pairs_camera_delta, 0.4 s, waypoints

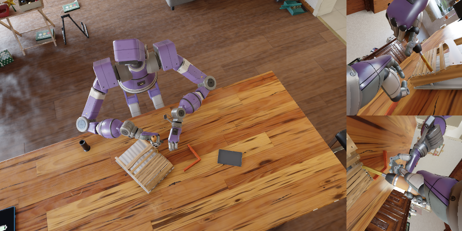R -79 199 1578, 48 86 -16, 86 -43 26, 0, tips 66 96 78, 21 31 75, 5 28 62, -11 27 52. L -7 204 1688, -1 85 52, 19 -51 84, 2, tips 18 -34 106, 18 -60 108, 7 -43 74, -10 -40 66. Base. Camera 2397, -7 -53 -84

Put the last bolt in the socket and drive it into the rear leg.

R: position x=+1 y=+3 z=+3 rotation rx=+0.2 ry=-0.1 rz=+0.0 thumb thumb_x=-2 thumb_y=+0 thumb_z=+2 index index_x=+0 index_y=+0 index_z=-5 middle middle_x=+1 middle_y=+2 middle_z=-3 ring ring_x=+0 ring_y=+2 ring_z=-2 | L: position x=+0 y=+0 z=+0 grip=-1 thumb thumb_x=+0 thumb_y=+0 thumb_z=+0 index index_x=+0 index_y=+0 index_z=+0 middle middle_x=+0 middle_y=+0 middle_z=+0 ring ring_x=+0 ring_y=+0 ring_z=+0 | base forward=+0 left=+0 turn_left=+0.0
